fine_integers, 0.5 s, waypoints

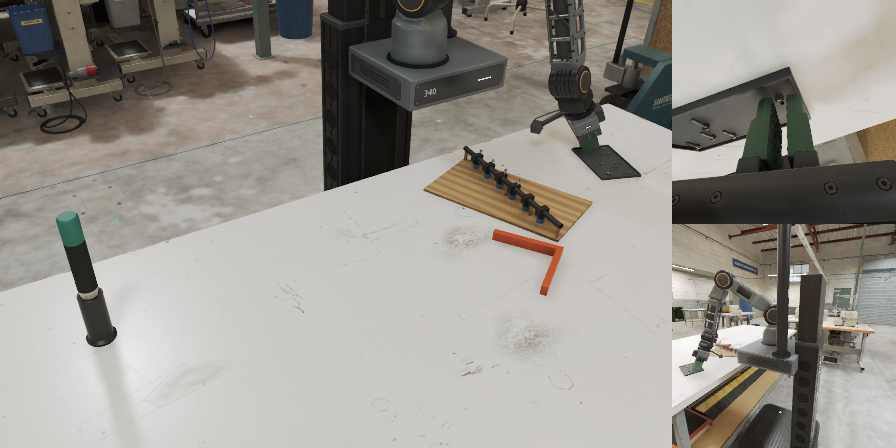R 438 238 26, 12 46 -88, -88 46 13, 9. Base. Camera 1317 -970 732, -71 41 -57, 50 86 -1
43816,23833,2577,-13836,23740,5011,903,0,0,0

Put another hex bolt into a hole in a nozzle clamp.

44041,23886,2439,-15646,22839,5387,951,1,0,2
